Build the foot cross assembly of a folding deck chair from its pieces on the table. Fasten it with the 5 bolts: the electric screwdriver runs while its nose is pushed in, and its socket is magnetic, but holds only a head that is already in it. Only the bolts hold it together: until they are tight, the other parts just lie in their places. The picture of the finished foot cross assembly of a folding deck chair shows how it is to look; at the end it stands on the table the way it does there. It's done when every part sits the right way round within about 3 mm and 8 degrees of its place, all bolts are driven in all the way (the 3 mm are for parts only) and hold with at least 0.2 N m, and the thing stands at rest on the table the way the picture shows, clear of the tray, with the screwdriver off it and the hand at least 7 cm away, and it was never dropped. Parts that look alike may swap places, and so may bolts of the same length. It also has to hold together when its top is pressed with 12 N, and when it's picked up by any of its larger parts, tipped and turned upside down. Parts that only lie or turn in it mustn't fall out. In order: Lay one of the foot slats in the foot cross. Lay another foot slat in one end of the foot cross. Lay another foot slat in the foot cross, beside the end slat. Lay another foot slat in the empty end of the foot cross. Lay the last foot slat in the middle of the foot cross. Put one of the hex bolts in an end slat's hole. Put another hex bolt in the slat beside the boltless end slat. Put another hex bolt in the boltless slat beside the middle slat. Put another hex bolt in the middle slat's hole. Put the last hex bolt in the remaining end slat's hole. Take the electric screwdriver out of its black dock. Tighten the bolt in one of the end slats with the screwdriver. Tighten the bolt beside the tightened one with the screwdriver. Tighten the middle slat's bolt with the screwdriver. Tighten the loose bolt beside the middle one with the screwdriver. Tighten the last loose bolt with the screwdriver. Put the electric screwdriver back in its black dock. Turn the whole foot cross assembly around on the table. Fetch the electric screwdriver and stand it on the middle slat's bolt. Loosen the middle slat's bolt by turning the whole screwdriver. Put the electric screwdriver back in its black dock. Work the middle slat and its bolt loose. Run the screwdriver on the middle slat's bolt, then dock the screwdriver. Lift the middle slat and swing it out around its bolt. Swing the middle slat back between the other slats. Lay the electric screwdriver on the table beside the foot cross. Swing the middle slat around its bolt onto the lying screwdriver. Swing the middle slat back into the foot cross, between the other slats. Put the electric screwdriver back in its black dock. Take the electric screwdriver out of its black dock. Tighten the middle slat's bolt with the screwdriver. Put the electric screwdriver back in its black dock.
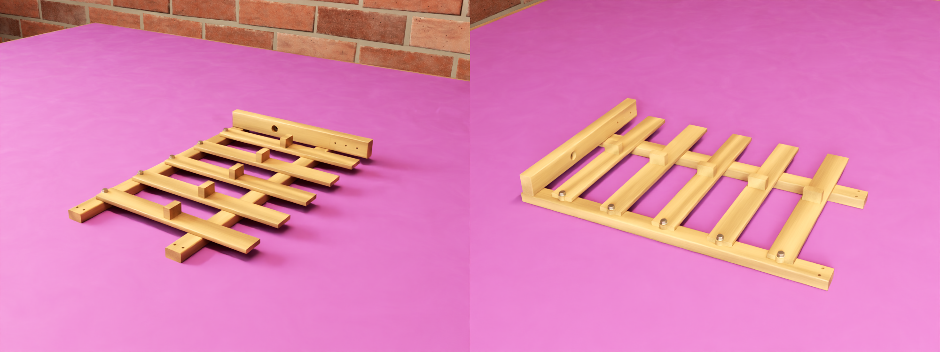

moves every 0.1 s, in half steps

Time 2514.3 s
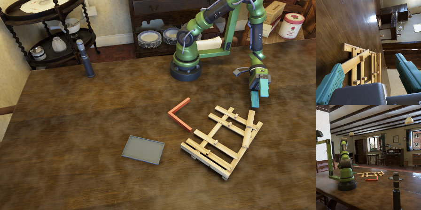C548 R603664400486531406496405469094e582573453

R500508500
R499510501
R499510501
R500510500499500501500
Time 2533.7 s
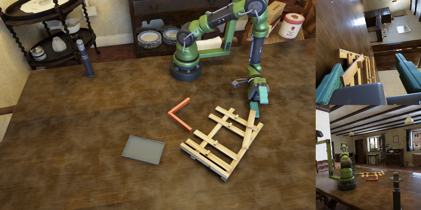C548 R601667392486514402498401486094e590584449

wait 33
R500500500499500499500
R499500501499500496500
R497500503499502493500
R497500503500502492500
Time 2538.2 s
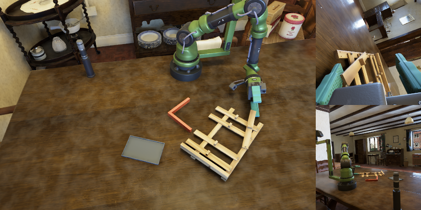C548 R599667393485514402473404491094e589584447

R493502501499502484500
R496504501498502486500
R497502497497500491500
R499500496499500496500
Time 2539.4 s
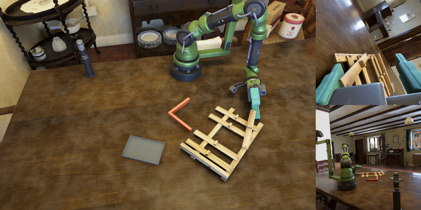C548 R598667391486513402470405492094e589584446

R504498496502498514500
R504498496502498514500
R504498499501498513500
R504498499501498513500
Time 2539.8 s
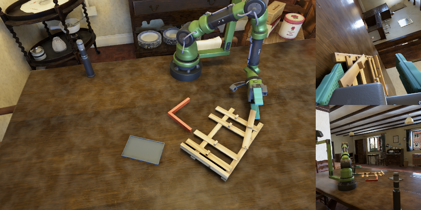C548 R599667390486513402480403490094e590584447

R504500496502498514500
R506500497502498514500
R506498497501498513500
R503500497501498513500
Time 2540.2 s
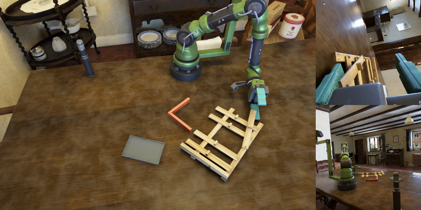C548 R600667389486512402490401489094e590584448

R503500497501500513500
R504500499501500510500
R504500499501498507500
hold
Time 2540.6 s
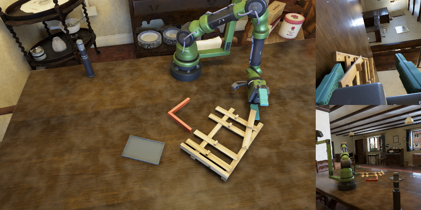C548 R601667389486512402498401488094e591584448

R500500500500500503500
R501500501
hold
R500500500
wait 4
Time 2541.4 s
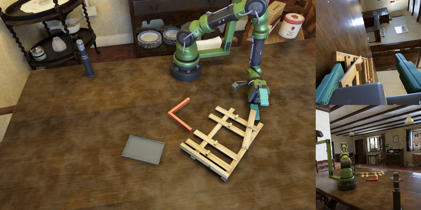C548 R601667389485512402498401488094e591585448

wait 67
R499500499
R499500496
R500500494
R500500494497500500500
R499500493
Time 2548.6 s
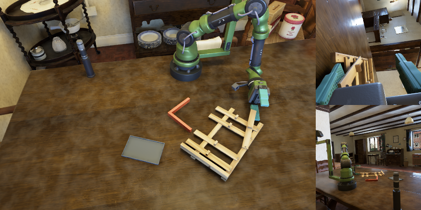C548 R601667388485511402499401489094e591585448

R499500493
R499500493
R500500494
R500500494497500500500
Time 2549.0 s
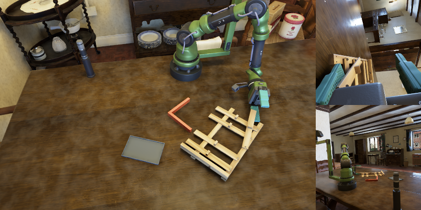C548 R601667387485511402498401489094e591585448

R500500494
R500500494
R497498494
R497498494
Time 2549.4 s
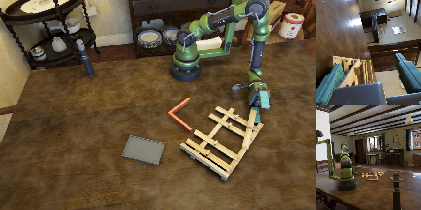C548 R600667385485510402498400491094e591586447

R500500494
R500500494
hold
hold
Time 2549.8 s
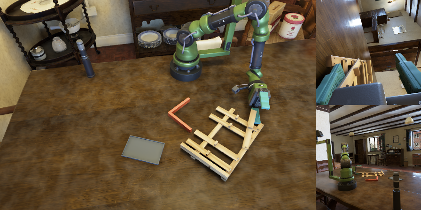C548 R600667384485510402498400491094e591586447

hold
hold
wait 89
R500500500499500501500
hold
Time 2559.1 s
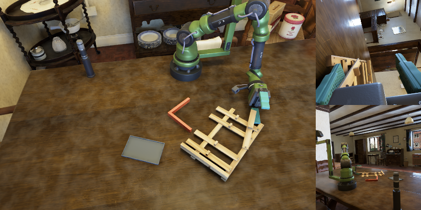C548 R600667384485509401499400491094e591586447

R501500499497500500500
hold
R501500499
R503500497
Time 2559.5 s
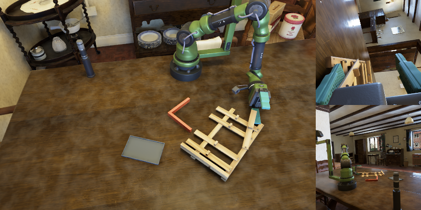C548 R601667384485508401499400492094e592587447

R502500496499500501500
R502500496
R502500496
hold
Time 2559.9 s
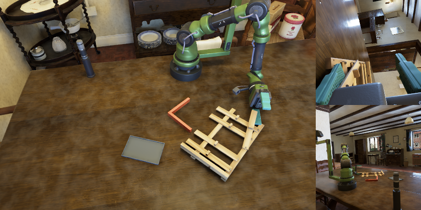C548 R601667383485507401499400493094e592587447

hold
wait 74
R500500500501500499500
R500500497
R500500497503500500500
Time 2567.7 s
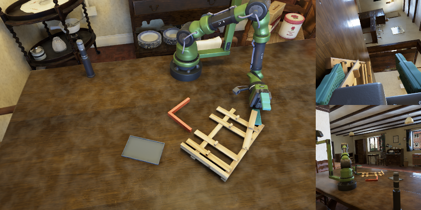C548 R601667383485508401499400492094e592587446

R500502497504500499500
R500502497504500499500
R499500499503500500500
R500500500503500500500e492496491
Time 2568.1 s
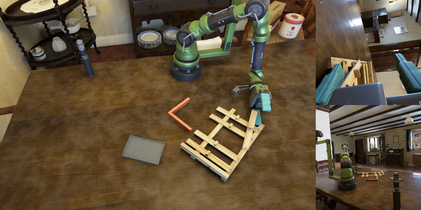C548 R601667382485511402498401489094e590586446

R501502499503500500500
R499502499503500500500
R499504499503500500500
R499504499503500500500
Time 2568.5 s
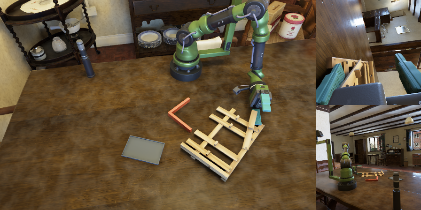C548 R601667382485513402498401487093e589585444

R499504499
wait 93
R500504497
hold
R500506497503500500500
hold
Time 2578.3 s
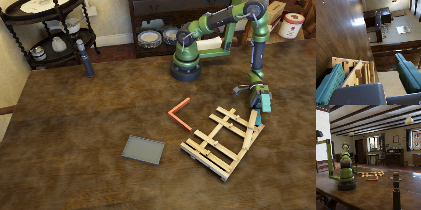C548 R601668382485514402498401486093e589585444

R502508496
R502508496503500500500
hold
R500508497503500500500
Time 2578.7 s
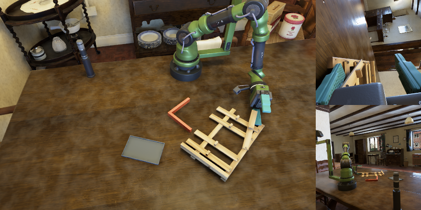C548 R601668382485515402498401485092e588585444

R502508496504500499500
R500508494
R502508496506498500500
R500508494506498500500
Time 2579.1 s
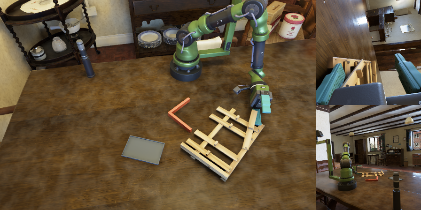C548 R601668381485518403497402482092e587583443

R500508494506500500500
R500508494506500500500
R502508496506500500500
R502508496506500500500
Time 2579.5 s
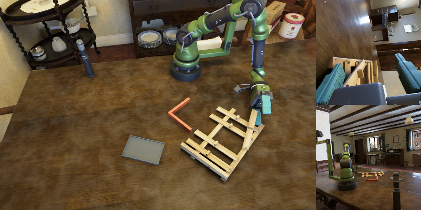C548 R601668381485521403497402479092e585582443

R500510494504498499500
R500510494504498499500
R500508494506500500500
R500508494506500500500
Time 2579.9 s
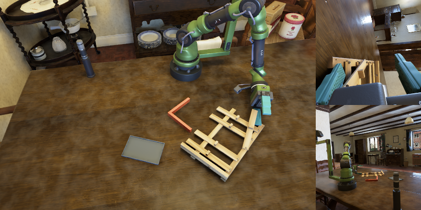C548 R601668381485524404496403476092e584581442

hold
hold
hold
hold
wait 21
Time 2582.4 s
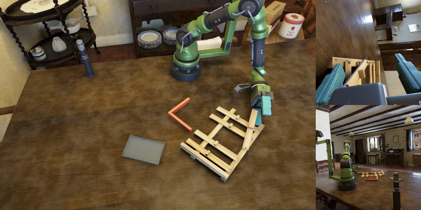C548 R601668380485525404496403475092e583581442

hold
hold
hold
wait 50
R502508496503500500500
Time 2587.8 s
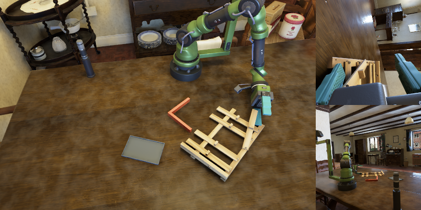C548 R601668380485525404496403475092e583581442

R502510496506500500500
R500510494
R502510496506500500500
R500510494506500500500
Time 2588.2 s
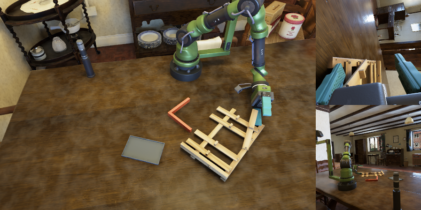C548 R601668380485528405495404473092e582580441

R500510494506498500500
R500510494506498500500
R500510494506500500500
R499510496507500499500
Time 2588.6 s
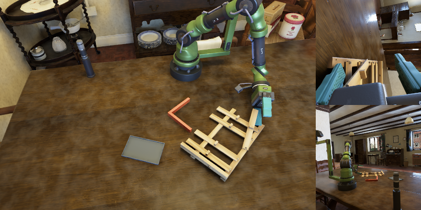C548 R601668380485531406495405469092e580579441

R500510497
R502510496504498499500
R502510496506498500500
R502510496506500500500
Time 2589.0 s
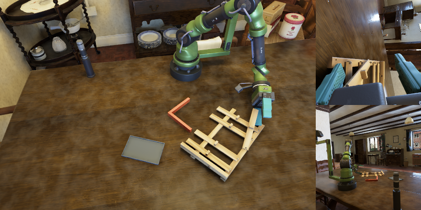C548 R601669379485535407494406465092e578577440

hold
hold
hold
hold
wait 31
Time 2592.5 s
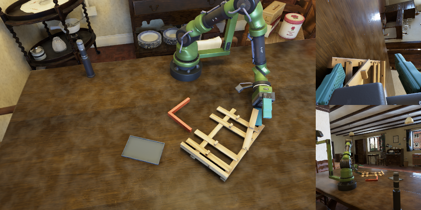C548 R601669379485536408494407465092e578577440

hold
hold
hold
hold
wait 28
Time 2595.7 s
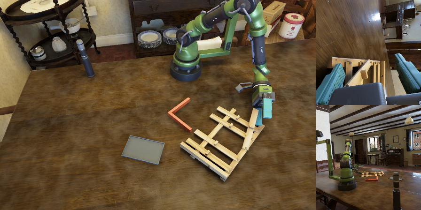C548 R601669379485536408494407465092e578577440

hold
hold
hold
hold
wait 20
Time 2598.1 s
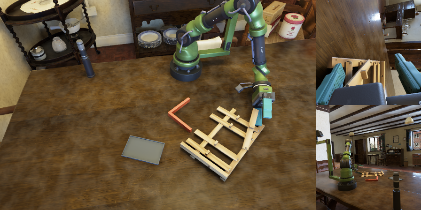C548 R601669379485536408494407465092e578577440

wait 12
R501508499
hold
R501506499500500500500
R501504499
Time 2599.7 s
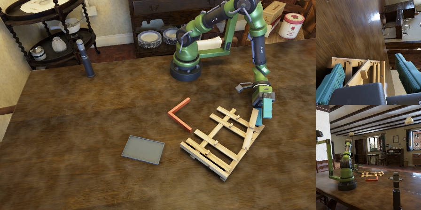C548 R601668379485535408494406465093e578577440

R501504499499498501500
R500502500
hold
R500500500499500501500
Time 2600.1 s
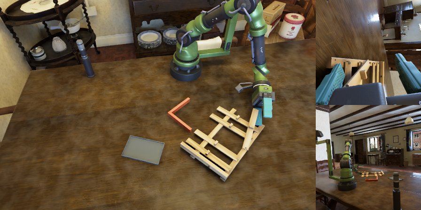C548 R601668379485534407495406466094e578577441

R500500500497500500500
R500498500497500500500
R500498500496500501500
R500496500496502501500
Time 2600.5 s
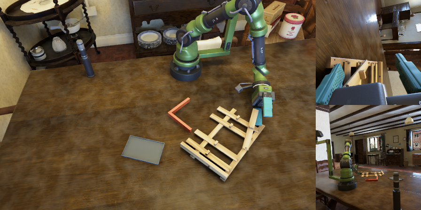C548 R601668379485532406495405468094e580578441

R500496503496502501500
R500496503496500501500
R500496503496500501500
R500496503496500501500
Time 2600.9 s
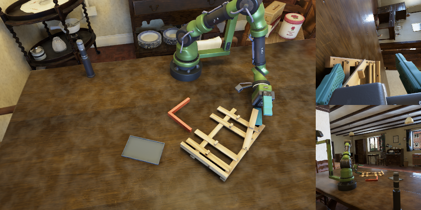C548 R601667380484528405496404472094e581579442

R501496501497500500500
R501496501497500500500
R501494501497500500500
R500496503497500500500
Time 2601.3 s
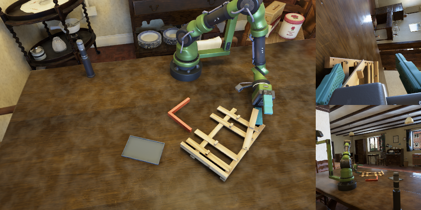C548 R601666380485526405496403474094e582579442

R500496503497500500500
hold
R500498500499500501500
R500498500
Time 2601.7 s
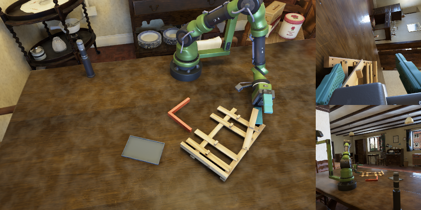C548 R601665380484524404496403476094e582579443

hold
hold
hold
hold
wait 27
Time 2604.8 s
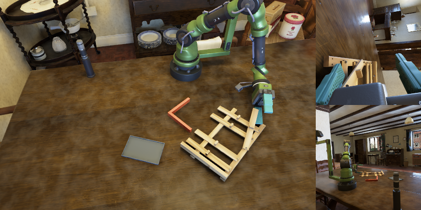C548 R601665380484524404496403476094e582579443

hold
hold
hold
hold
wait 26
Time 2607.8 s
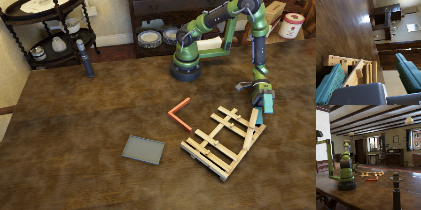C548 R601665380484524404496403476094e582579443

hold
hold
hold
hold
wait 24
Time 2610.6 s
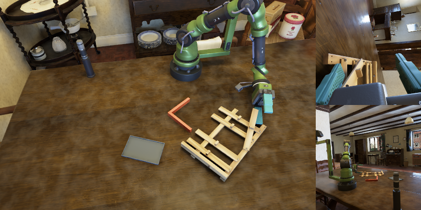C548 R601665380484524404496403476094e582579443

hold
hold
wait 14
R500500500499500499500
hold
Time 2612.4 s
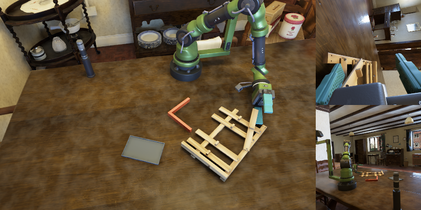C548 R601665380485524404496403477094e582579443

R499500501497500497500
R499498501496502496500
R499498501496502496500
R499498501496502496500
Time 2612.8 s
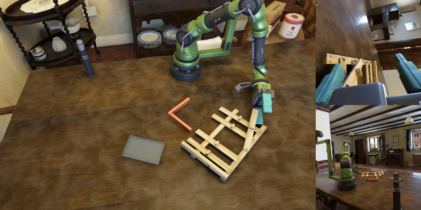C548 R601665380484521404493402479094e583580443

R497500503494502497500
R497500503493500496500
R499500501495500494500
R499500501496502496500
